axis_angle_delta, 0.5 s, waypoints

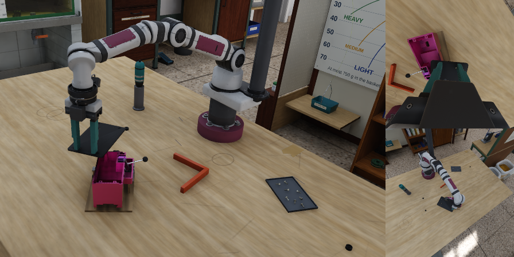R 558 12 143, 0 -1 -100, 55 -84 1, 37. Camera 973 785 699, -63 -60 -49, -72 68 9

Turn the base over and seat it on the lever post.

position: -1.1 7.9 -1.5; rotation: 0.04 0.00 1.00 20.1; gripper: 4.4
